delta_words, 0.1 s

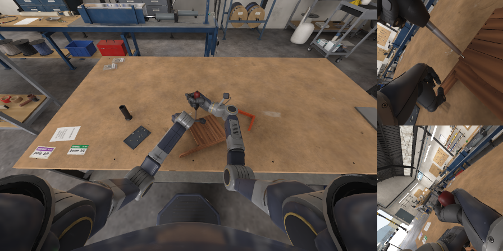R -22 452 470, -97 -3 -23, -23 -6 97, 0, tips 35 65 102, 20 38 68, 5 37 68, -9 32 64, -21 30 62. L -54 646 444, -17 98 -2, 13 0 -99, 1, tips 17 -35 106, 18 -59 108, 6 -44 74, -10 -40 66, -21 -39 60. Base. Head 0 55. Camera 698, 0 82 57, 100 0 0

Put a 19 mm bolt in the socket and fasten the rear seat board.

R left 1 down 2 tipaway 0t499507496i501508487m499506488r499509489l499509487 L right 0t500500500i500501500m500500500r500500500l500500500 B500500500
